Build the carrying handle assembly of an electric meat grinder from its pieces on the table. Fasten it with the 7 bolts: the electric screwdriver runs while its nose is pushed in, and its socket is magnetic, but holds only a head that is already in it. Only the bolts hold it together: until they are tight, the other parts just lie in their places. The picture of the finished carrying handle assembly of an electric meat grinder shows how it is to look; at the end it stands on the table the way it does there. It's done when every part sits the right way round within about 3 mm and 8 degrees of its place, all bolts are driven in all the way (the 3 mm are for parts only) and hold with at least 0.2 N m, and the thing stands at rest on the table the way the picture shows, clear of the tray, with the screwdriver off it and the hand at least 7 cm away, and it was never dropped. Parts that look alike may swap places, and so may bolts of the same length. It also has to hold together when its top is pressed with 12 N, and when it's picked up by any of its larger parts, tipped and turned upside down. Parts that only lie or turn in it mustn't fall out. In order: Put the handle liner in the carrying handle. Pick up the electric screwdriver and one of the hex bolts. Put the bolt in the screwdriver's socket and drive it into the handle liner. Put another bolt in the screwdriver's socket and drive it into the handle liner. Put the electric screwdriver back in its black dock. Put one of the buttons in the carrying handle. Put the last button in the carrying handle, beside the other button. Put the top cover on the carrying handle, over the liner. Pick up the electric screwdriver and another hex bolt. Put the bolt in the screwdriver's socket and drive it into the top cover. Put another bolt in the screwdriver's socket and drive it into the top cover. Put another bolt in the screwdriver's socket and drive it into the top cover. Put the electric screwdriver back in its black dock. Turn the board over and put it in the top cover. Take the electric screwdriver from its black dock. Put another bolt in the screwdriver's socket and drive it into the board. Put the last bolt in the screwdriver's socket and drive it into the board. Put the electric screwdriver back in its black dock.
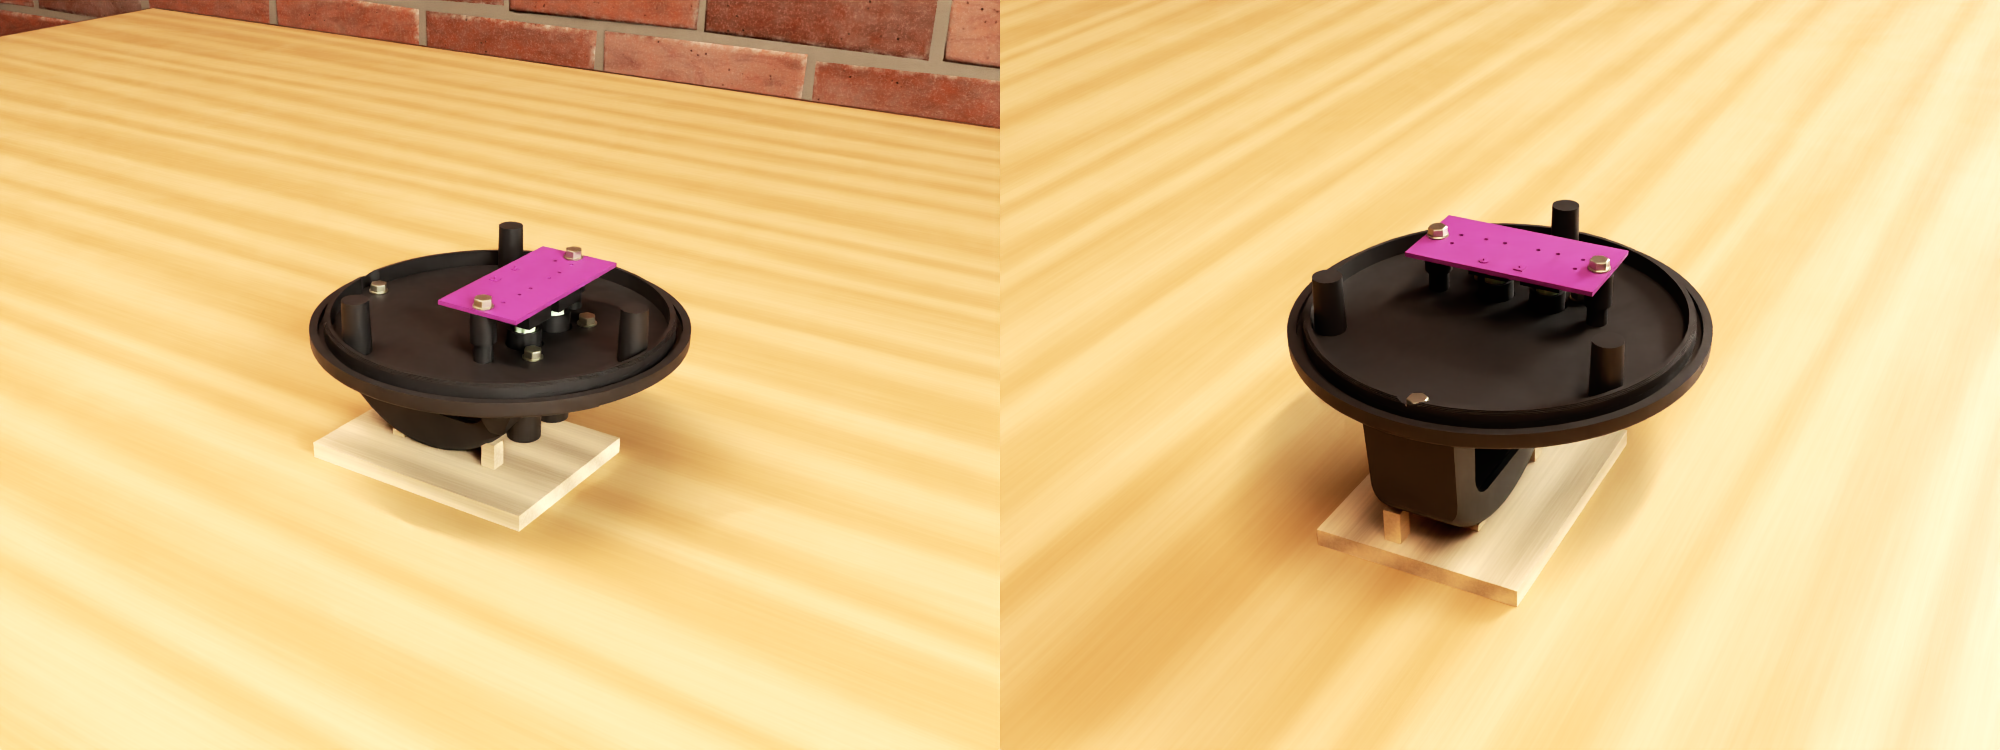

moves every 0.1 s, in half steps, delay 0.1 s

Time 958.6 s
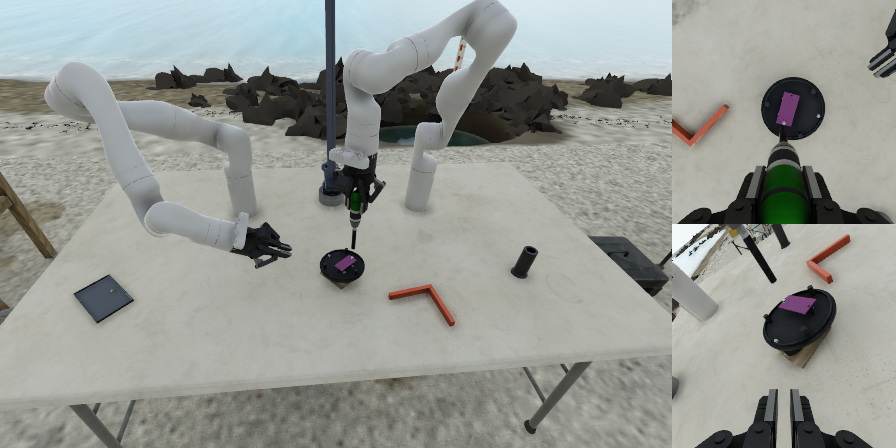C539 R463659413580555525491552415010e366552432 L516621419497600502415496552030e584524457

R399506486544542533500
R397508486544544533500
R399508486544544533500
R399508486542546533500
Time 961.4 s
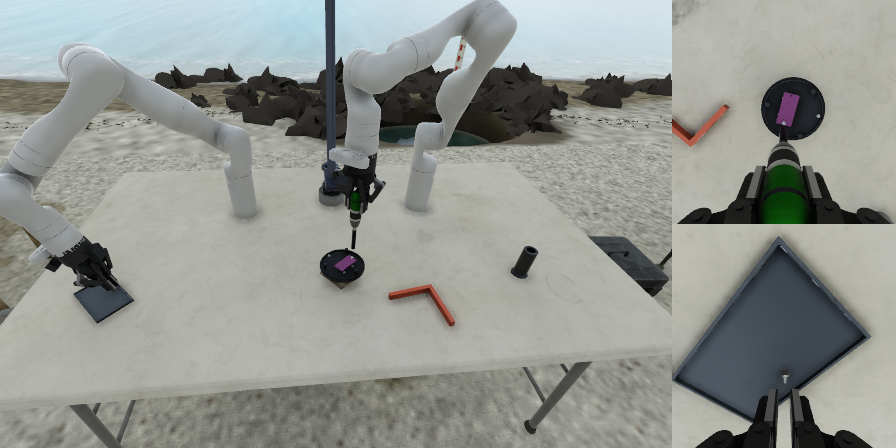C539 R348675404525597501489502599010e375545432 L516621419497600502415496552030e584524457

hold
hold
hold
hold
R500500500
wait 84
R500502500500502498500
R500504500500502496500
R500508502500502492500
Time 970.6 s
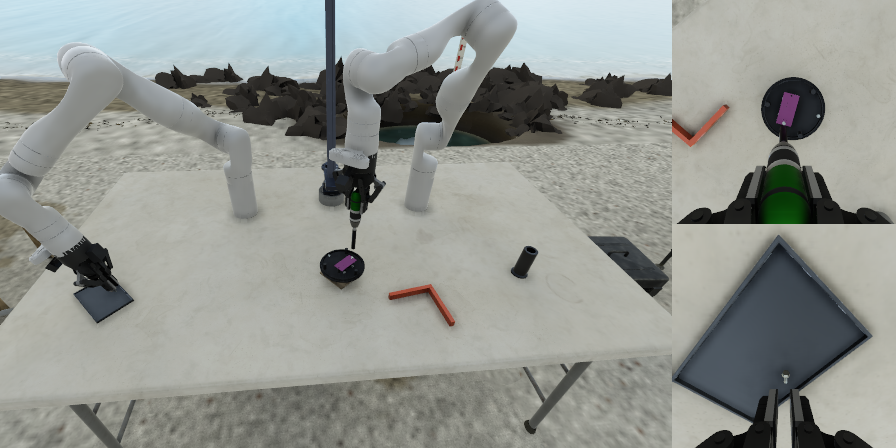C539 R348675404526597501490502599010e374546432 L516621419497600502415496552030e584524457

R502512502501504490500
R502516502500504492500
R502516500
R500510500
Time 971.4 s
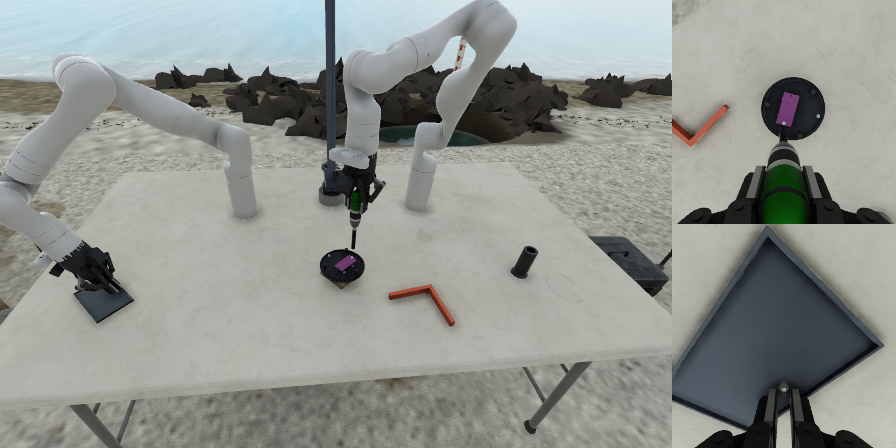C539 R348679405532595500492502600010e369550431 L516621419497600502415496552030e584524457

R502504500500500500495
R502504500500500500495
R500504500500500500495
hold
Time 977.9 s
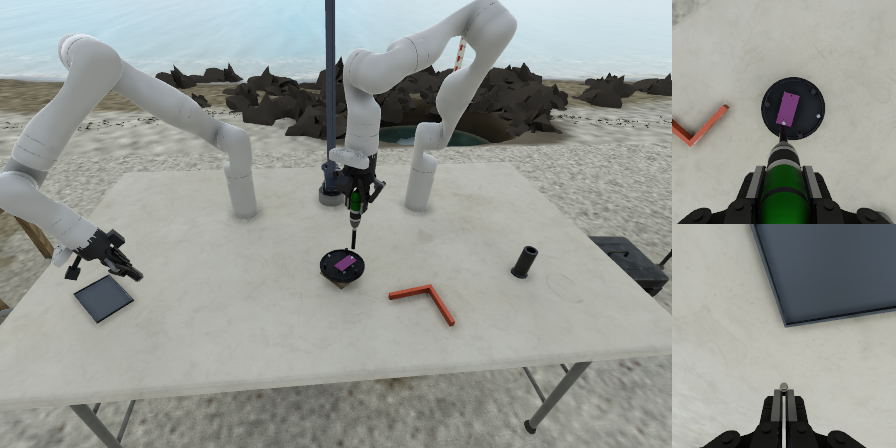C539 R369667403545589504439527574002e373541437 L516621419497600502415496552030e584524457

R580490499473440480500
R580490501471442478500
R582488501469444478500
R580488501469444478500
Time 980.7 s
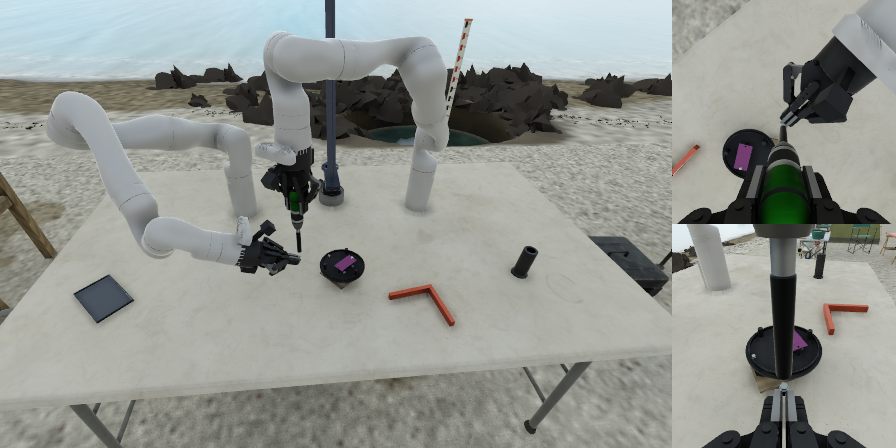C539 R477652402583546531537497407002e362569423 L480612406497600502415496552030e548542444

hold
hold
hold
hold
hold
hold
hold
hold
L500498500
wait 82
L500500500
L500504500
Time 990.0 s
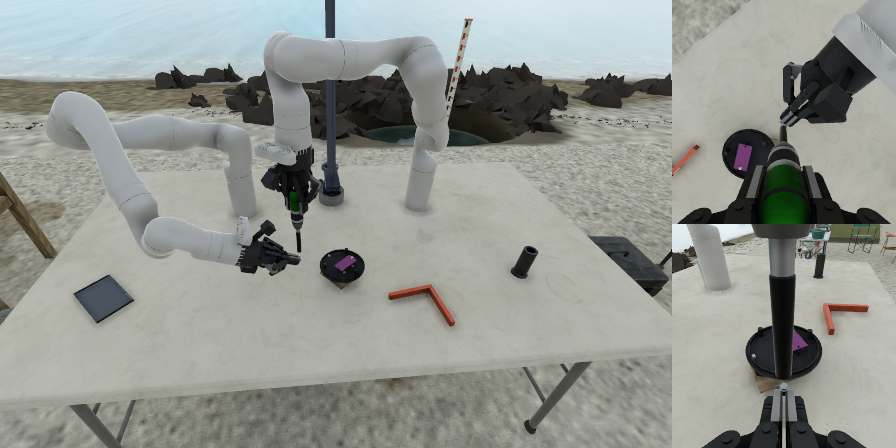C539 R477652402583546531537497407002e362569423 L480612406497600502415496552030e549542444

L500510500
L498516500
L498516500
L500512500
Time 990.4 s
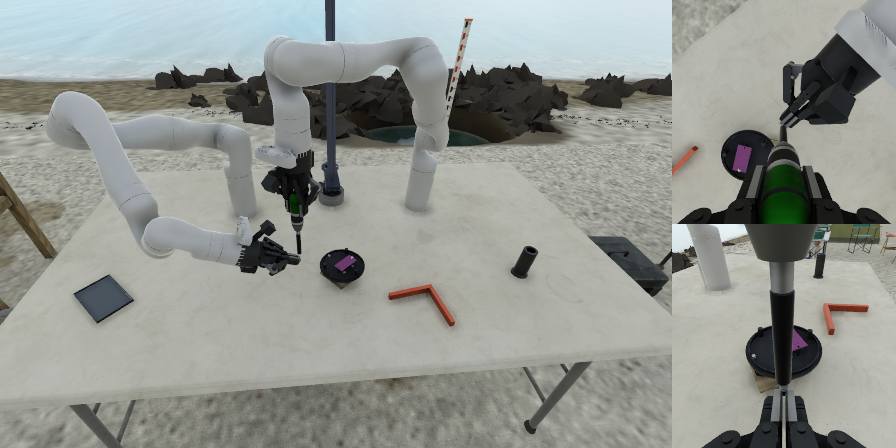C539 R477652402583546531537497407002e362569423 L479614406497600502414496552030e549543444

L500510498
L500512500
L500512502
L500510502
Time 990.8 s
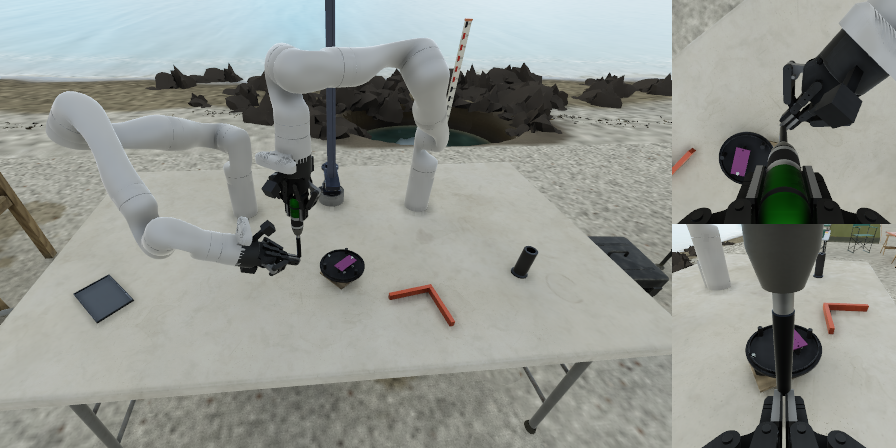C539 R477653401583546531536497407002e362569423 L479617406497600502414496552030e550543443

L500512500
hold
hold
hold
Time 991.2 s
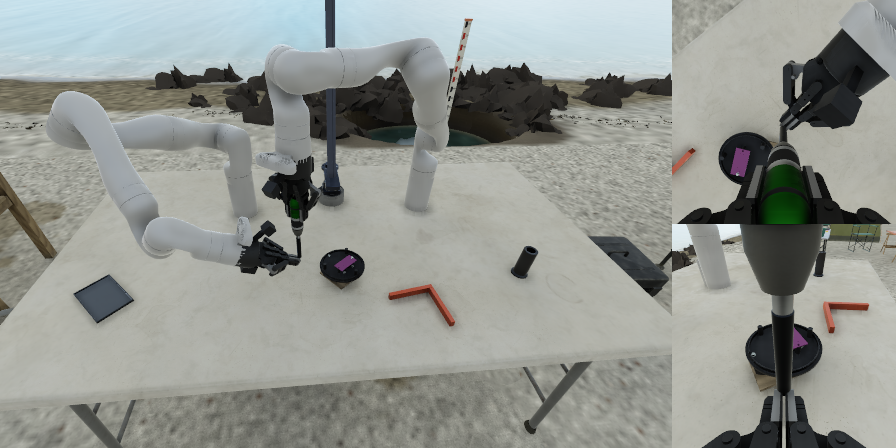C539 R477653402583546531537497407002e362569423 L479617406497600502415496552030e550543443

L500506500
L498500500
L498498500
L498498500
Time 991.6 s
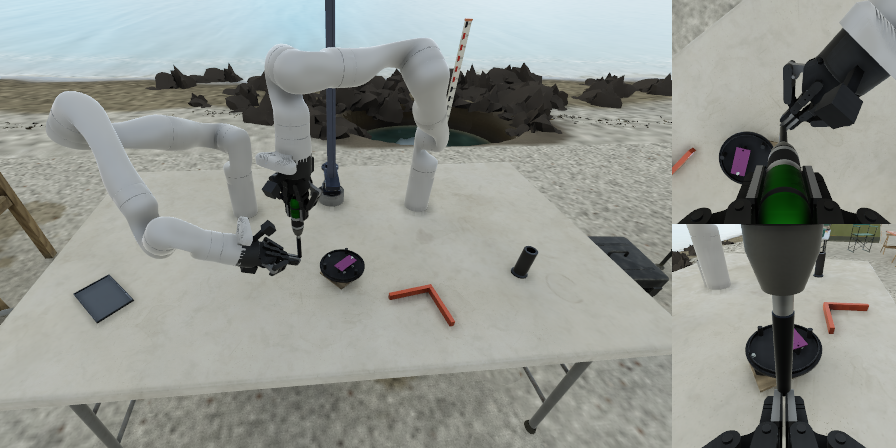C539 R477653402583546531537497407002e362569423 L480617406497600502414496552030e549543443

hold
hold
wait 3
Le495488516
hold
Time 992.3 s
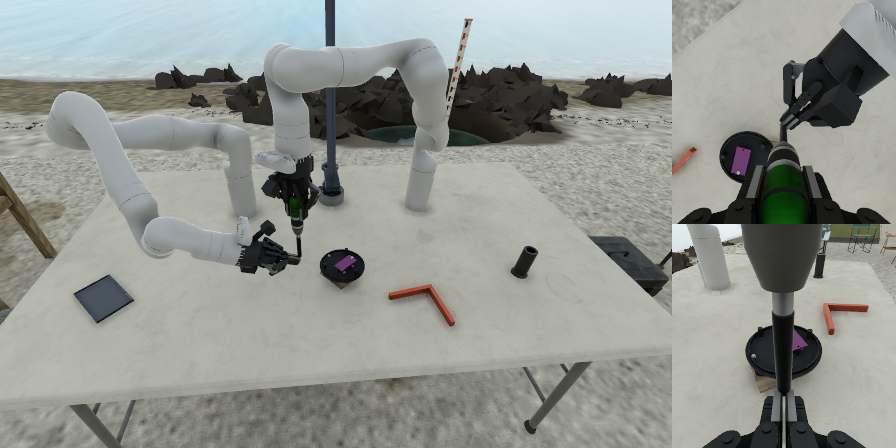C539 R477653402583546531537497407002e362569423 L479617406497600502414496552030e548542444

hold
hold
L500498500
hold
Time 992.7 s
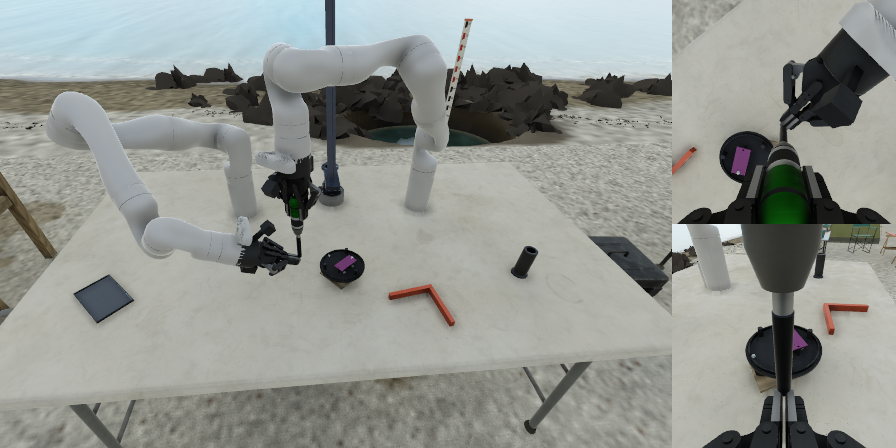C539 R477652402583546531537497407002e362569423 L479617406497600502414496552030e548542445

hold
hold
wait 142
R500500500500500500514
R500500500500500500504
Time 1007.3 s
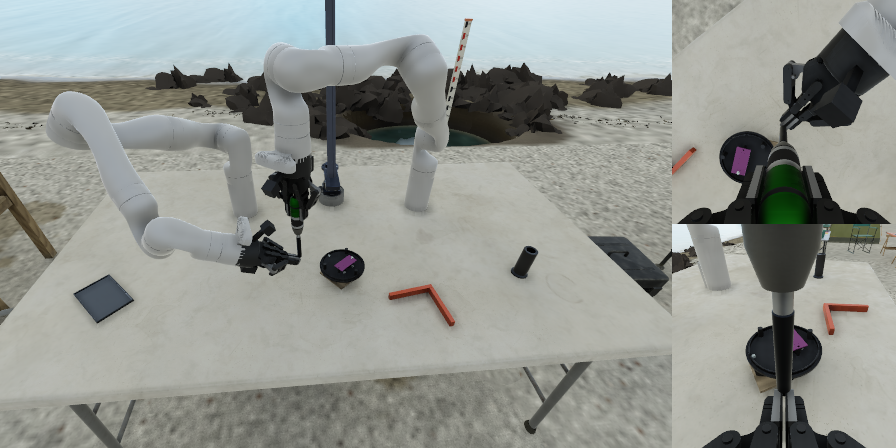C539 R477653402583546531537497407002e362569423 L479617406497600502415496552030e548541445

L500498500
L500494502
L506490500
L516490503
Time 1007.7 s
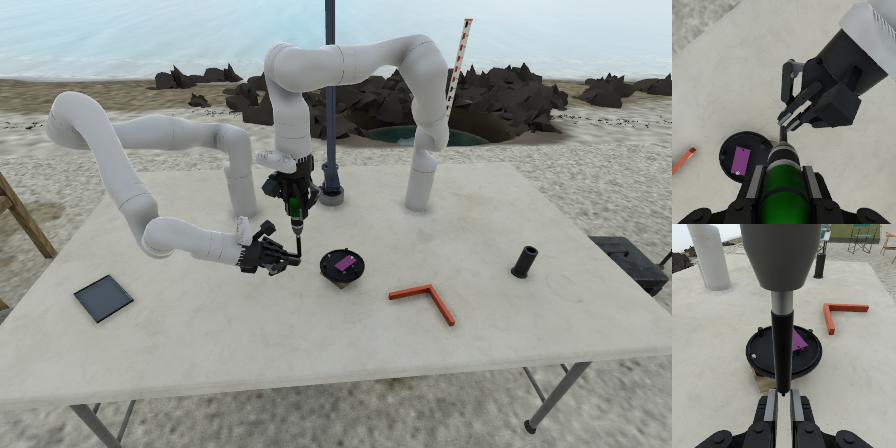C539 R477652402583546531537497407010e362569423 L480616406497600502415496552030e549541445

R500500500 L536494504
L554496505
R506500506500500498497 L570502506
R519500517 L581516511
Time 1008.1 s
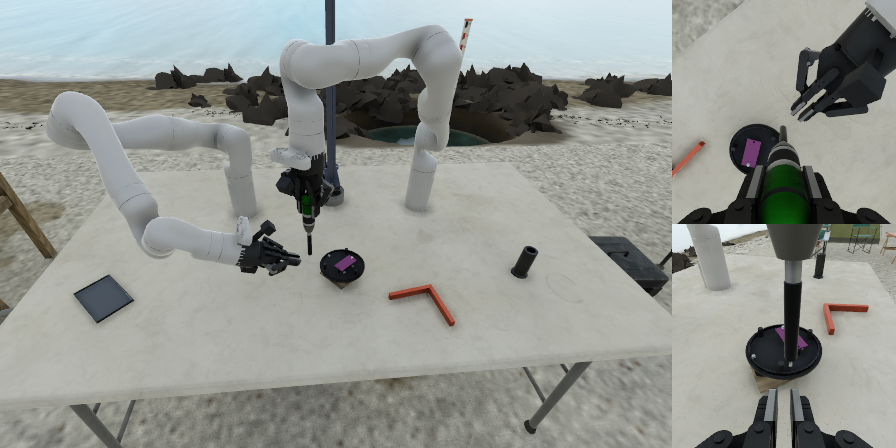C539 R477652402584545531537497407010e362569423 L490616407497600502415496552030e559535447

R534504528502498496500 L579526511
R554506541502496494500 L566530508502502500500
R563512548502498494500 L546530505
R569516552502498494500 L528528504
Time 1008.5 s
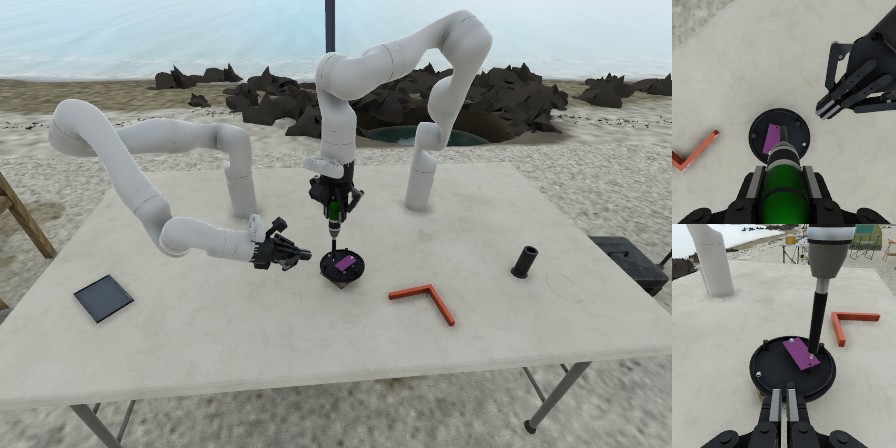C539 R486654409584542534538497408004e363572420 L504622409496600502415496552030e570530450

R561524544502498494500 L512522503
R552530537502498494500 L504516500
R537534522 L500508500
R523534513
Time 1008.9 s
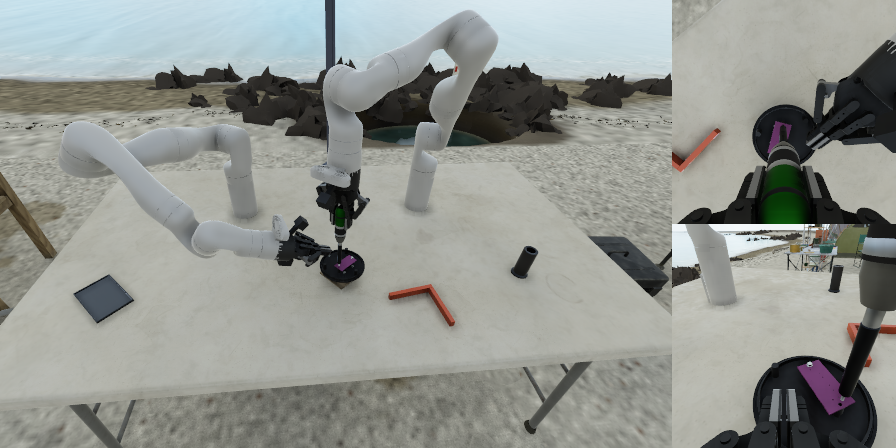C539 R498659418585538536539497408004e368581413 L506626409497600503415496552030e573530450

R512530505 L500500500
R506526502
R504520500
R502512500
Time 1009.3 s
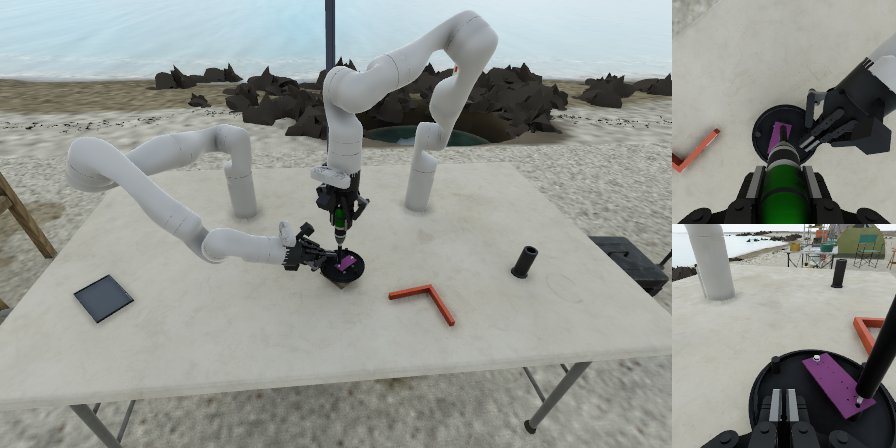C539 R501665419585538535539497408004e369588410 L506627410497600503415496552030e573530449

R500510500
hold
R502512500
hold
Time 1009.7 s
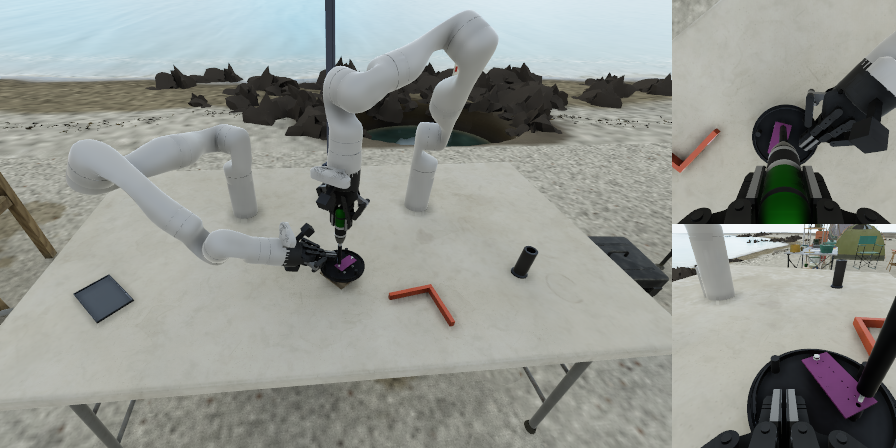C539 R501666419586537535539497408003e369590410 L506627409497600503415496552030e573530449

hold
hold
hold
hold
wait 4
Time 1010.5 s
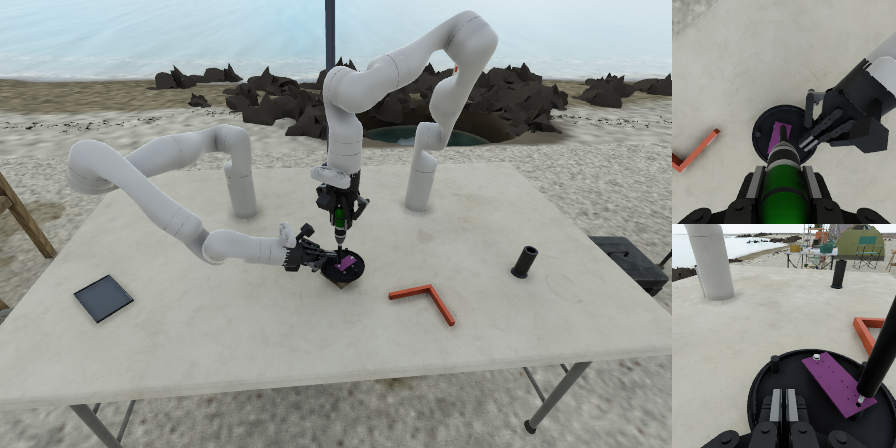C539 R501666419586537535539497408003e369590410 L506627409497600503415496552030e573530449

hold
hold
hold
hold
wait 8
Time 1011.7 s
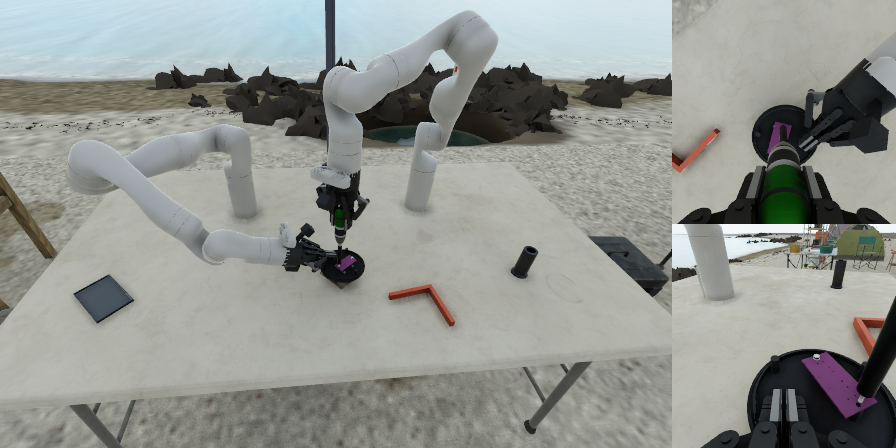C539 R501666419586537535539497408003e369590409 L506627409497600503415496552030e573530449

hold
hold
hold
hold
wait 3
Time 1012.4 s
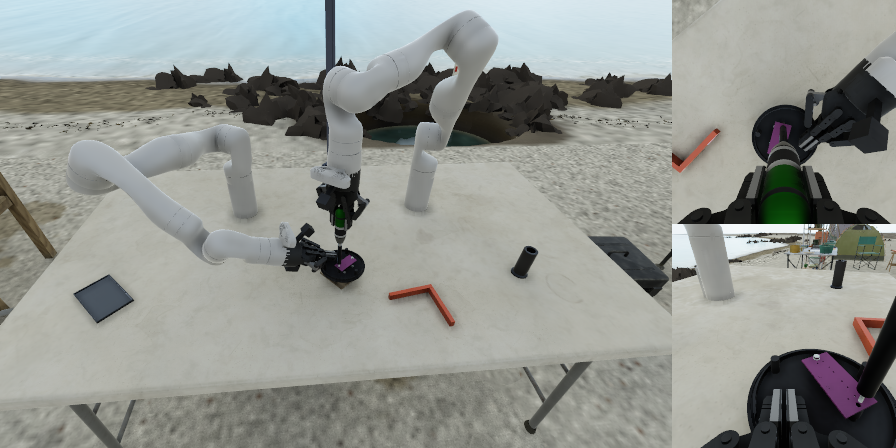C539 R501666419586537535539497408003e369590409 L506627409497600503415496552030e573530449

hold
hold
hold
hold
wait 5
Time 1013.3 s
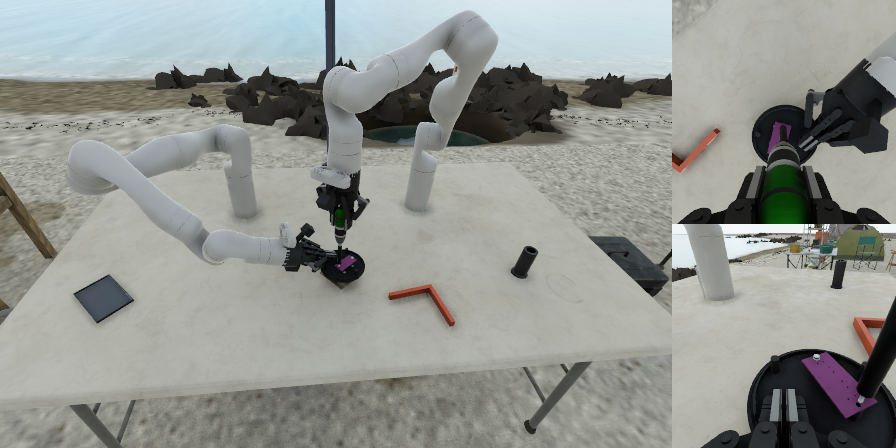C539 R501666419586537535539497408003e369590409 L506627409497600503415496552030e573530449

hold
hold
hold
hold
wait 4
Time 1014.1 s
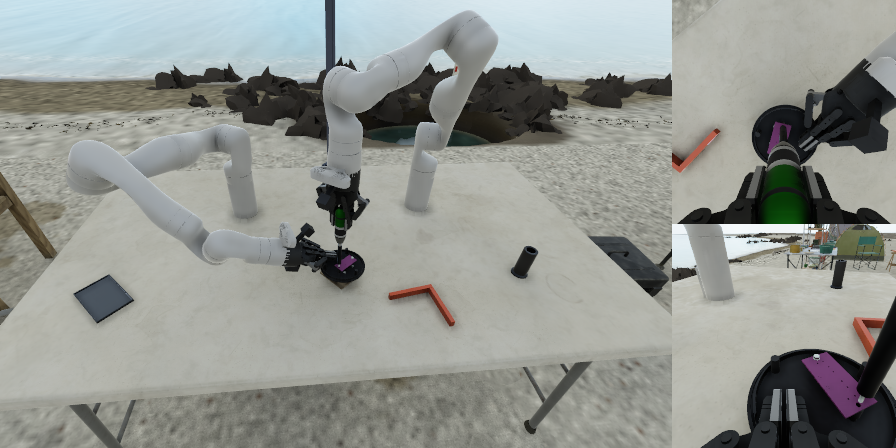C539 R502666419586537535539497408003e369590409 L506627409497600503415496552030e573530449

hold
hold
hold
hold
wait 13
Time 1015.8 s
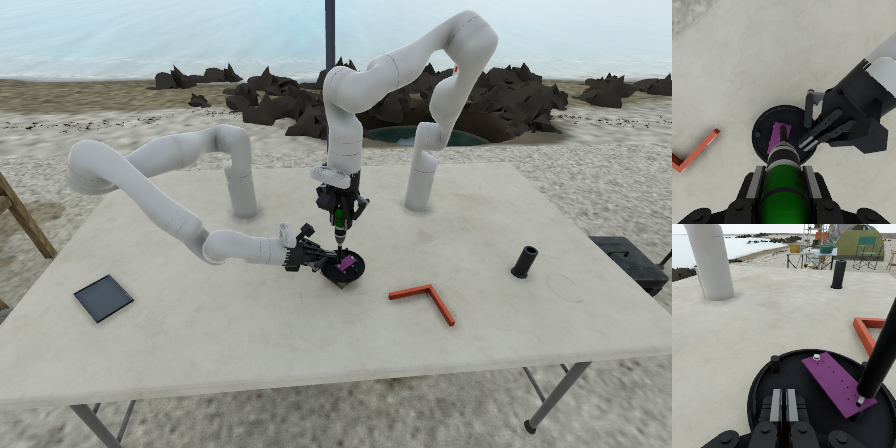C539 R502666419586537535539497408003e369590409 L506627409497600503415496552030e573530449

hold
hold
hold
hold
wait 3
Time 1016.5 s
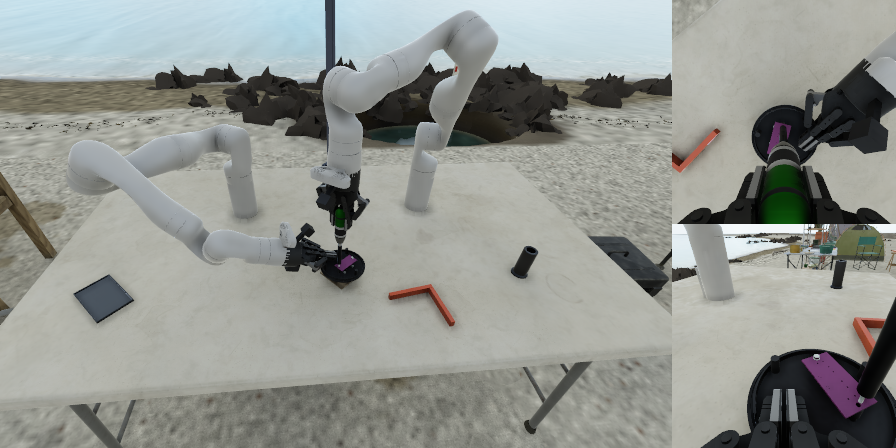C539 R502666419586537535539497408003e369590409 L506627409497600503415496552030e573530449

hold
hold
hold
hold
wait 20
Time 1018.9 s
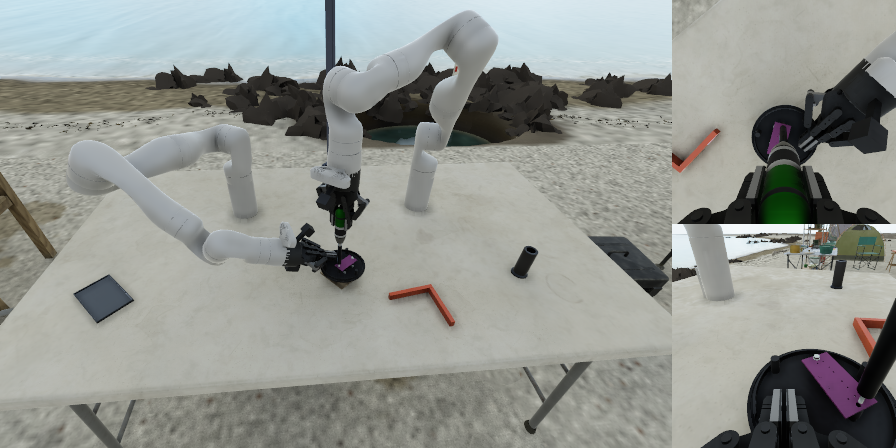C539 R502666419586537535539497408003e369590409 L506627409497600503415496552030e573530449

hold
hold
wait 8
L500500500
L500502500
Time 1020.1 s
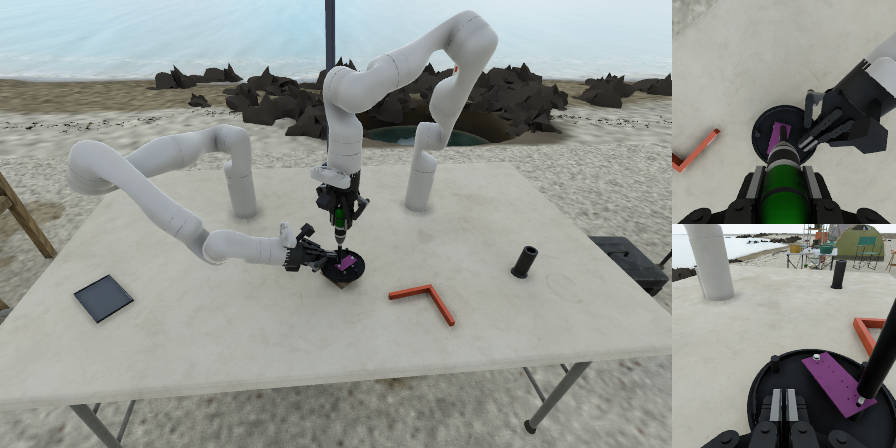C539 R502666419586537535539497408003e369590409 L506627409497600503415496552030e573530449

L502504500
L502504500
L502504500
L500504500
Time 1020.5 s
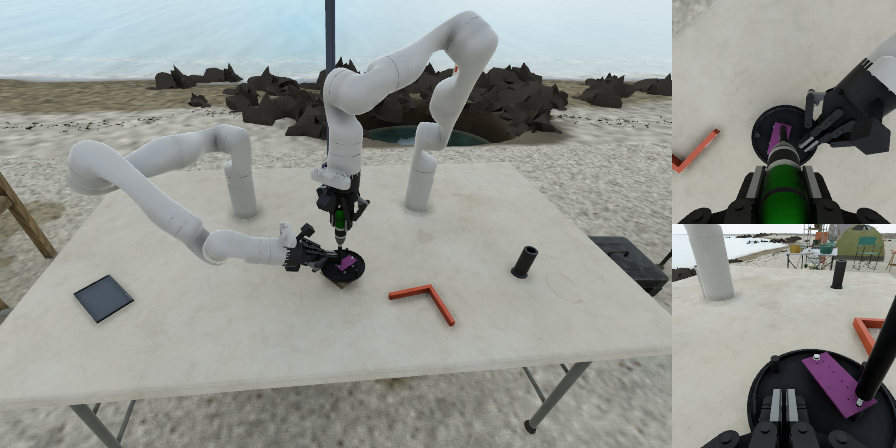C539 R502666419586537535539497408003e369590409 L506628410497600502415496552030e573530449

hold
L500502500
hold
hold
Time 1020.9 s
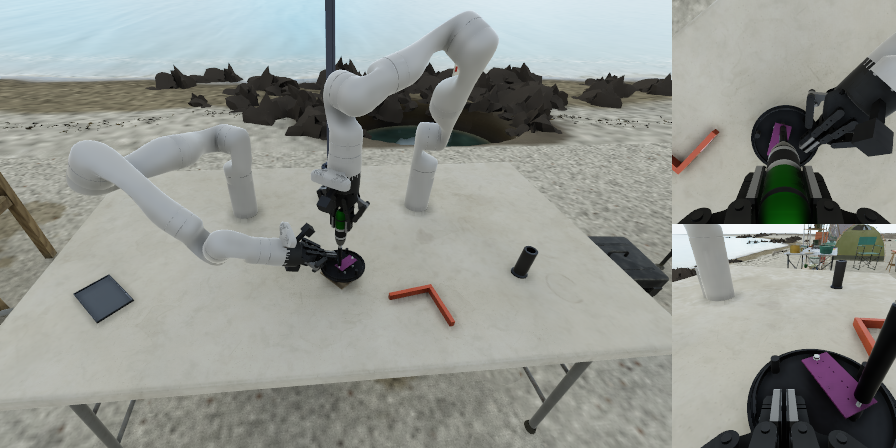C539 R502666419586537535539497408003e369590409 L506628410497600503415496552030e573530449

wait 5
L500502500
L500508500
L500512498
L500514498
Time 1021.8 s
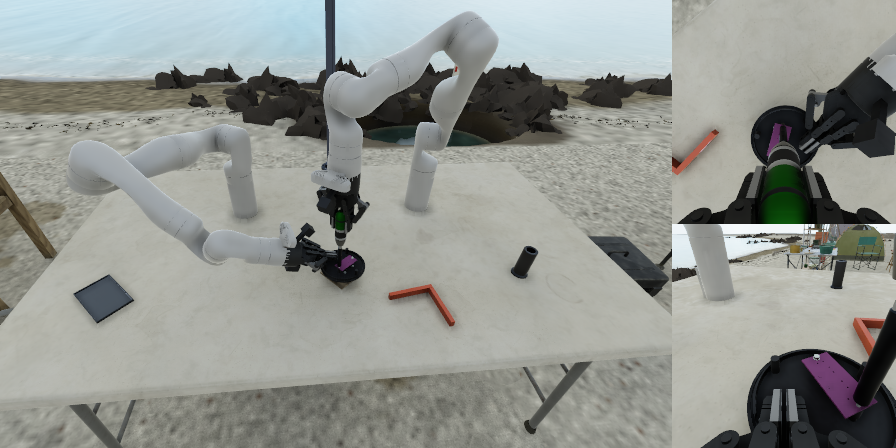C539 R502666419586537535539497408003e369590409 L506630410497600502415496552030e573531449

L500516500
hold
hold
hold
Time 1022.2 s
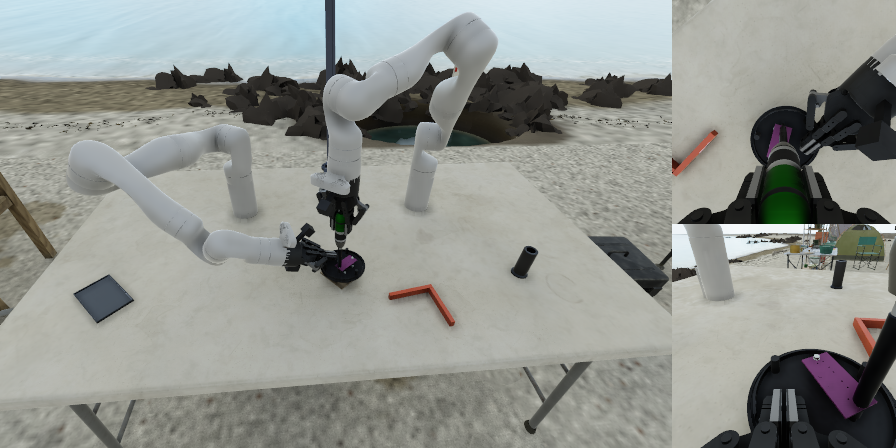C539 R502666419586537535539497408003e369590409 L506630409497600503415496552030e573531448

L500512500
hold
L502512500
L502514500
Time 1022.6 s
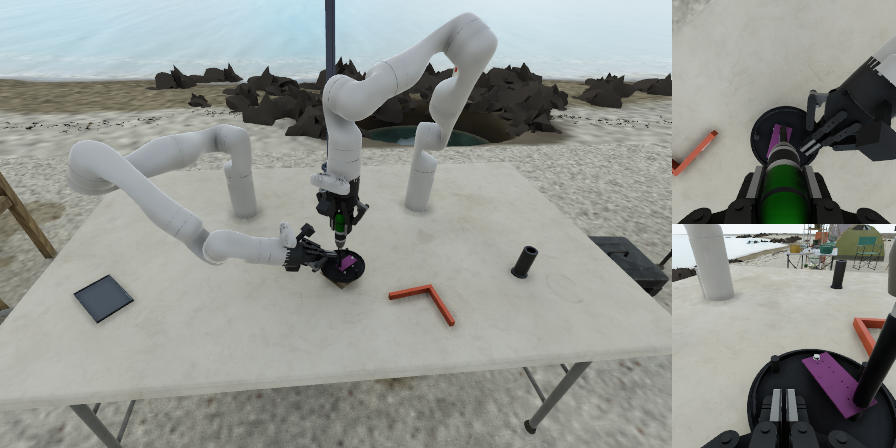C539 R502666419586537535539497408003e369590409 L506630409497600503415496552030e573531448

hold
hold
hold
hold
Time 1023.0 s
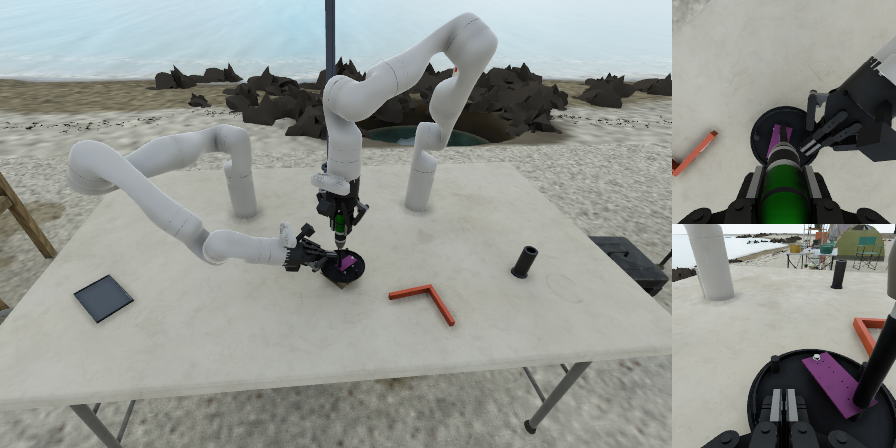C539 R502666419586537535539497408003e369590409 L506631409497600502415496552030e573531448

hold
hold
hold
hold
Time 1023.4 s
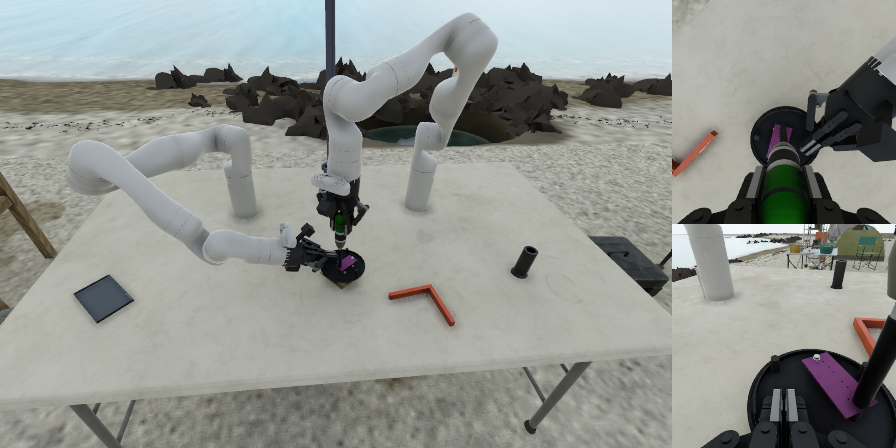C539 R502666419586537535539497408003e369590409 L506631409497600503415496552030e573531448

hold
hold
hold
hold
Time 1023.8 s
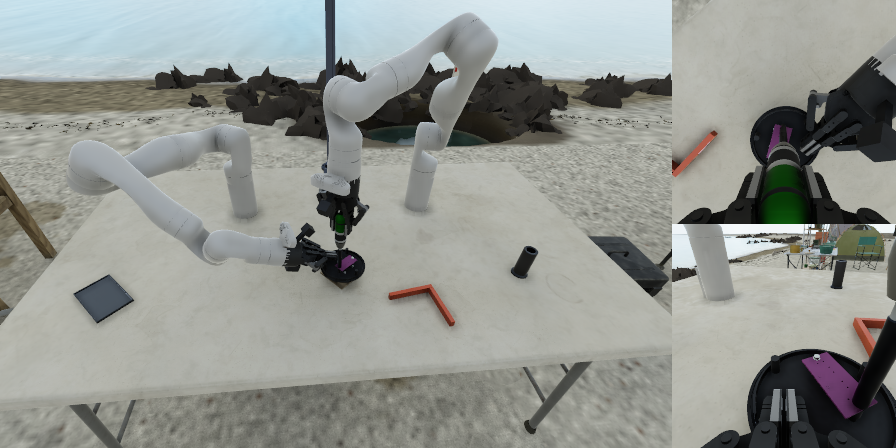C539 R502666419586537535539497408003e369590409 L506631409497600503415496552030e573531448

hold
hold
hold
hold
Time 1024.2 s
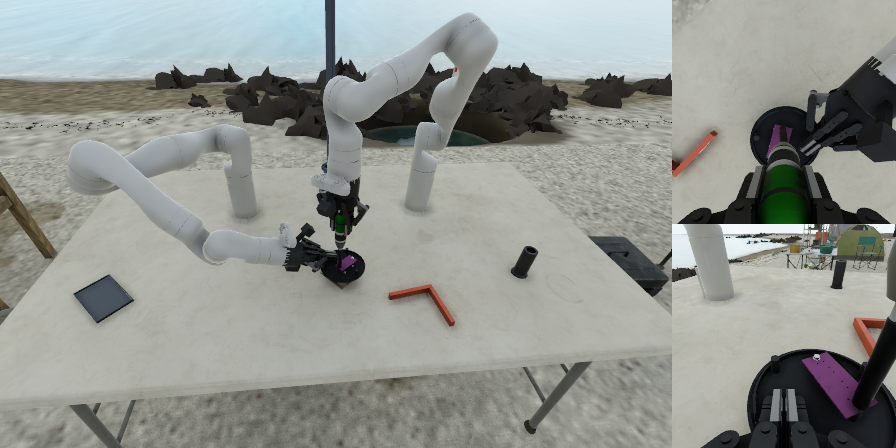C539 R502666419586537535539497408003e369590409 L506631409497600503415496552030e573531448

L500512500
hold
hold
hold
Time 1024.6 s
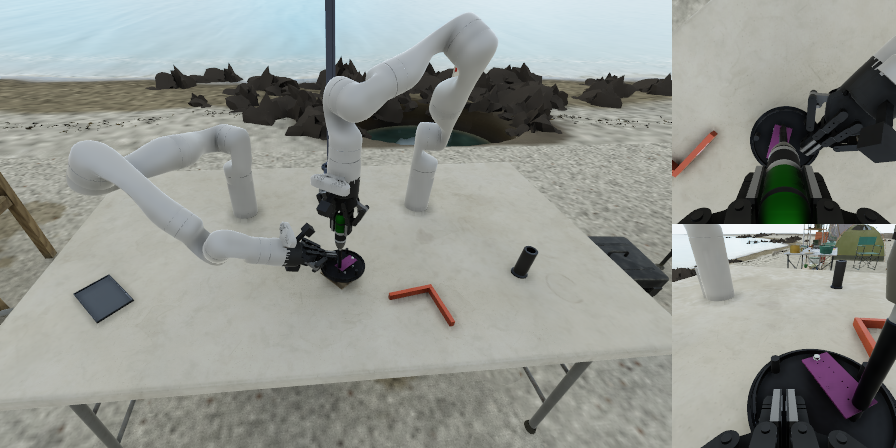C539 R502666419586537535539497408003e369590409 L506631409497600503415496552030e573531448

L502512500
L502514500
hold
hold
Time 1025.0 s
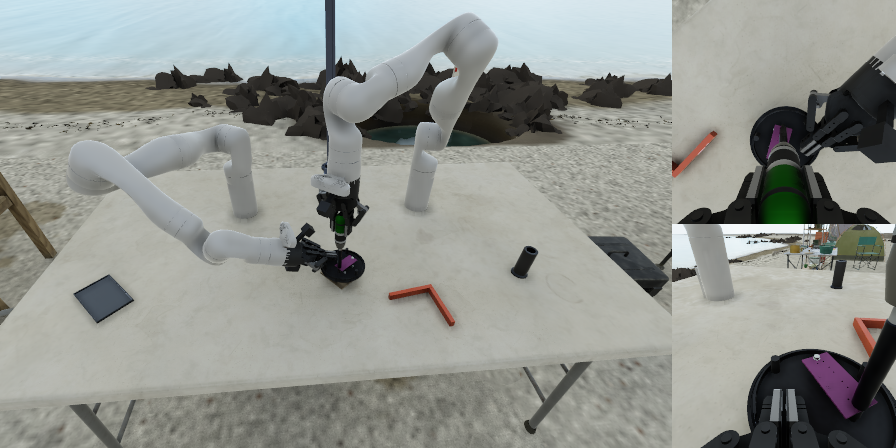C539 R502666419586537535539497408003e369590409 L506631409497600502415496552030e573531448

hold
hold
hold
hold
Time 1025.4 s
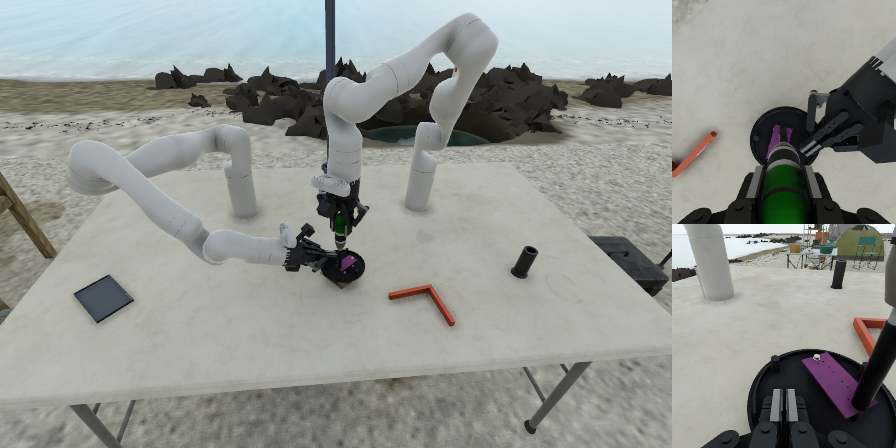C539 R502666419586537535539497408003e369590409 L506631409497600502415496552030e573531448

hold
L500510500
hold
hold
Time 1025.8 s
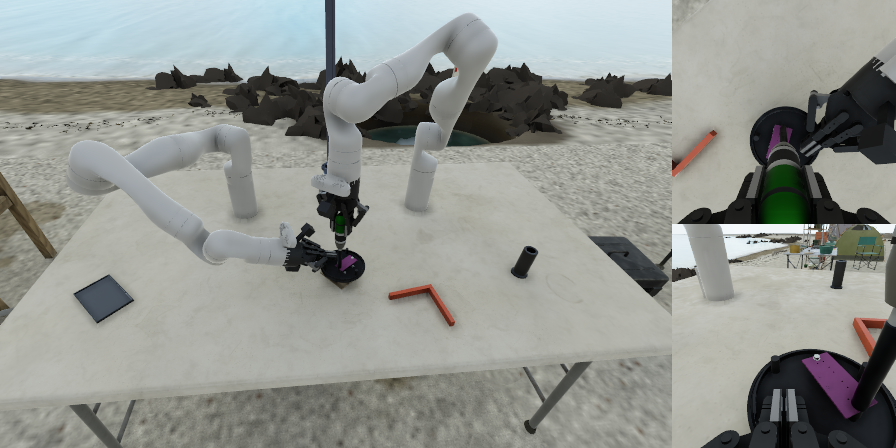C539 R502666419586537535539497408003e369590409 L506631409497600503414496551030e573531448

L500512500
hold
hold
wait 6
Le509508489
